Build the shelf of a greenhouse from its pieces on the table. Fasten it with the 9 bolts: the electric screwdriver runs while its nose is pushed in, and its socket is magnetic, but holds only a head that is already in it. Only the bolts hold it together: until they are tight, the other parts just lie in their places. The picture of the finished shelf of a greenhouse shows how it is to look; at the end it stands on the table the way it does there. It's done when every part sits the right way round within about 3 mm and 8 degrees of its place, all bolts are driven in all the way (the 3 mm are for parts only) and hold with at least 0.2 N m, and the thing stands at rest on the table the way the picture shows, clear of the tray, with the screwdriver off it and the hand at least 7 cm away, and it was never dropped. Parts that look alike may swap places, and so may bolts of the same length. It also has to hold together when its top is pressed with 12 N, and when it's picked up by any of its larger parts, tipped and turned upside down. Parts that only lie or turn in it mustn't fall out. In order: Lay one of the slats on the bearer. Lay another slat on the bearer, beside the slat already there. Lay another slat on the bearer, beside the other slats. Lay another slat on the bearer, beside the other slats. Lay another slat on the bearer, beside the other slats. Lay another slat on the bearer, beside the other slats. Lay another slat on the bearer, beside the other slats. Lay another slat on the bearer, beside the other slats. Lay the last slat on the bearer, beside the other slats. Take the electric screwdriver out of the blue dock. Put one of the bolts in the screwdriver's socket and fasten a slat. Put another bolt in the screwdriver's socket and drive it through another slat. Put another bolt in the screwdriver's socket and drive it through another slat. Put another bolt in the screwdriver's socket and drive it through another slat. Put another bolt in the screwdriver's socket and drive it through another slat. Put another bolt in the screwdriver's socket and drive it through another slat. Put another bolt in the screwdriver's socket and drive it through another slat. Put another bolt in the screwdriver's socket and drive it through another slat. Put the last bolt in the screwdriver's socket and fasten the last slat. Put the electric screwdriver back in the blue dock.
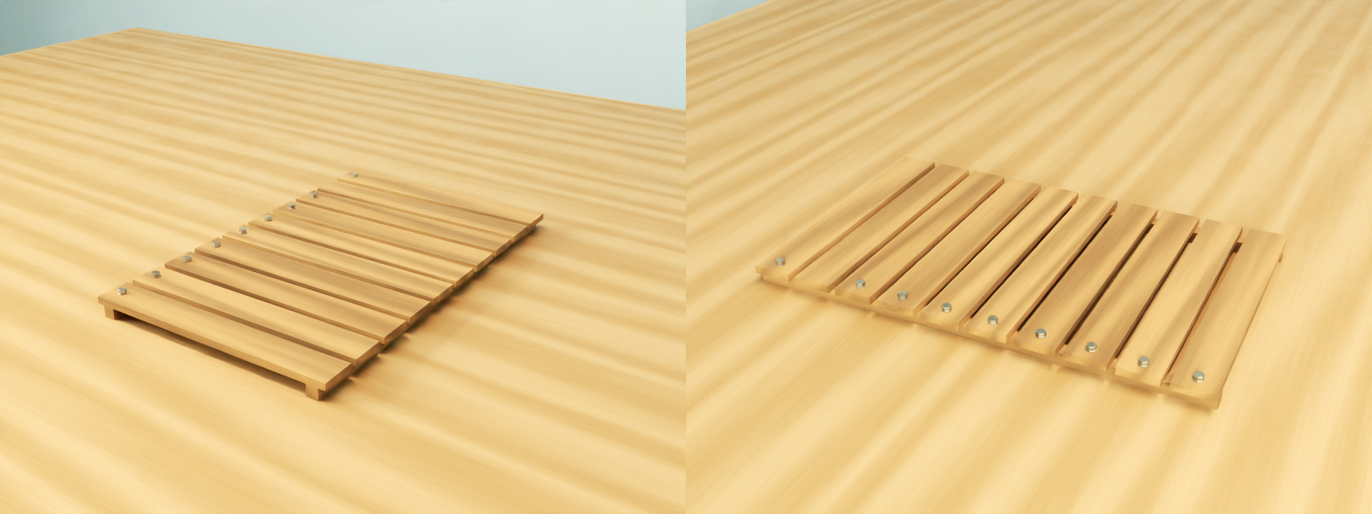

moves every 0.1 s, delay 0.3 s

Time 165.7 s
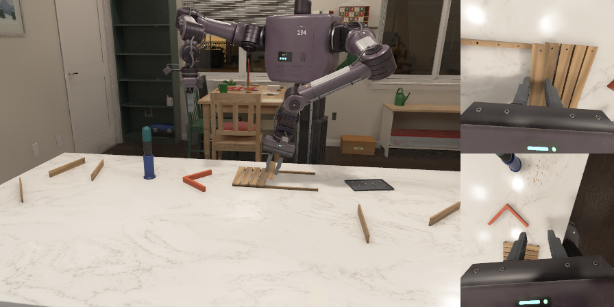C517 R461565602500600500491500600038e451477673 L538618570476597504404475514026e619516549

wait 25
L501500500
L501505500
L501510501
L501510501
L501508501500500499500
L501506501
L502504500500500500500
L502503499
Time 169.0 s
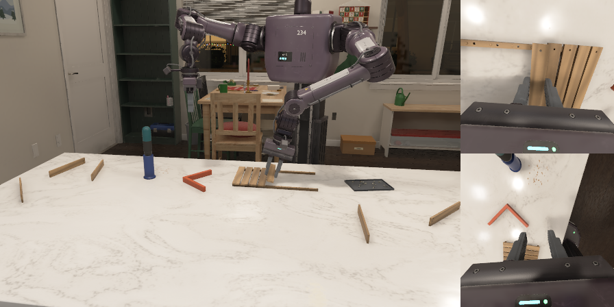C517 R461565602500600500491500600038e451477673 L538621570476597504404475514026e618517549

L502502500
hold
L501501501
L501501500
L501502500
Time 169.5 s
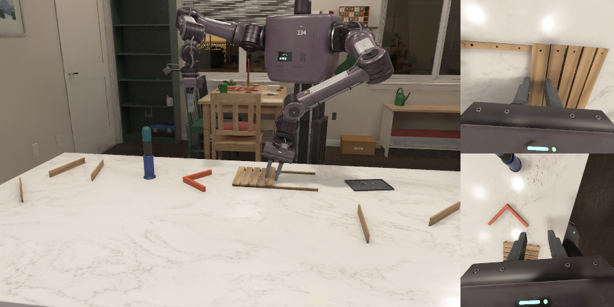C517 R461565602500600500491500600038e451477673 L538624570476597504404476514026e617519550

hold
hold
hold
hold
hold
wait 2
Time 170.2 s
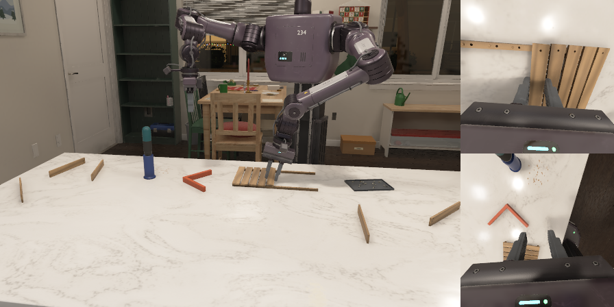C517 R461565602500600500491500600038e451477673 L538624570476597503404476514026e617519550

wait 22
L502501500
L502501499
hold
L503501498
hold
hold
hold
hold
hold
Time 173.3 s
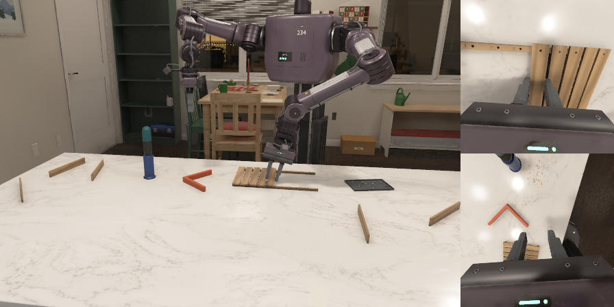C517 R461565602500600500491500600038e451477673 L539624570476597504404476514026e618519550

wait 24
L501500500500500500514
L501500500500500500504
hold
hold
L501497501500500500495
L501493501
L500485501499500500506
L500474502499500499500
